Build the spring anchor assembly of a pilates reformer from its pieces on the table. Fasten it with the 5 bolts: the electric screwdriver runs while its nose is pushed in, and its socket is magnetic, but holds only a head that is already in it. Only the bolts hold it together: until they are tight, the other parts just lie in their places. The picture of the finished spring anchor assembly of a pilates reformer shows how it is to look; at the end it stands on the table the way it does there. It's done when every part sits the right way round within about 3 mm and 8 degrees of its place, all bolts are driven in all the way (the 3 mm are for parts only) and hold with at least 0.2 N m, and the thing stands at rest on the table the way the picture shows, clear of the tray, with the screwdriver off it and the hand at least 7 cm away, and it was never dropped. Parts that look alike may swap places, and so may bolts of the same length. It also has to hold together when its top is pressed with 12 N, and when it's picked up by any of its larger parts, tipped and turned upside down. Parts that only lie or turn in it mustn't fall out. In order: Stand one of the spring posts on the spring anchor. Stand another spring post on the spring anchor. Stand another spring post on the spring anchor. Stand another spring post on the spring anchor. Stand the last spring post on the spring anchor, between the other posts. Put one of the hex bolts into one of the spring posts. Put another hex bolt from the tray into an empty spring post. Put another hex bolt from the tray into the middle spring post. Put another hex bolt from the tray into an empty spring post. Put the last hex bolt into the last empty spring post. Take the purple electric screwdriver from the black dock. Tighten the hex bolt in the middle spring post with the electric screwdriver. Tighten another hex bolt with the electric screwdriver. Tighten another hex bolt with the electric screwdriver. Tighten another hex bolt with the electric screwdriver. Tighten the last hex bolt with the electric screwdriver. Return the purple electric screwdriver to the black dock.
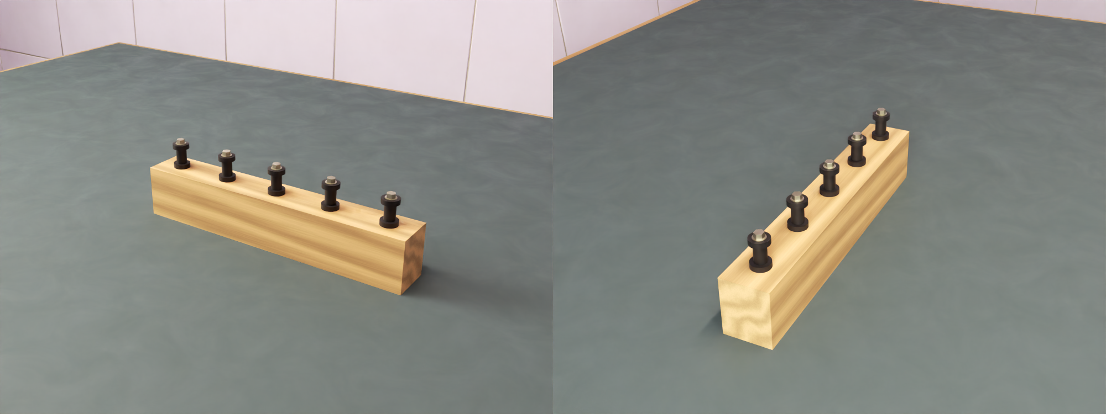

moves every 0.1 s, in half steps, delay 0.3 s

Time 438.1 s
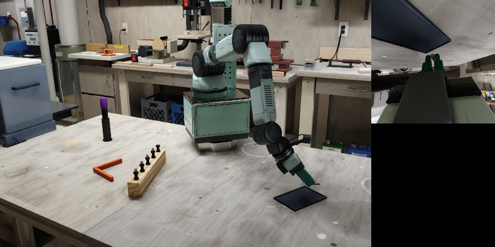C518 R599644528564577496505500600011e554528569

R419480540507528524500
R415486542508528525500e504454537
R412488544511528526500
R414488543513526525500
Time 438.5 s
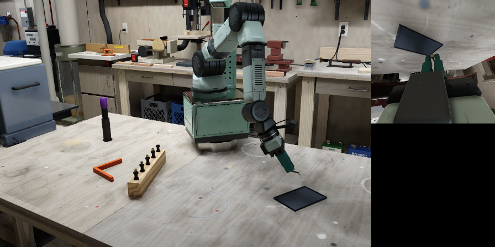C518 R583636536549586487526500597011e551511577

R411488546514524524500
R410490548517524525500
R406490550518524526500
R406488550518522526500
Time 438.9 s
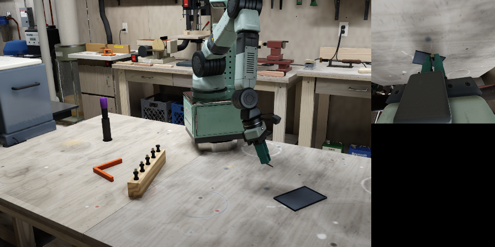C518 R564633545529595485546500589011e551502585

R403486552520520525500
R399488554522518524500
R399490556524516525500
R399492556526516524500
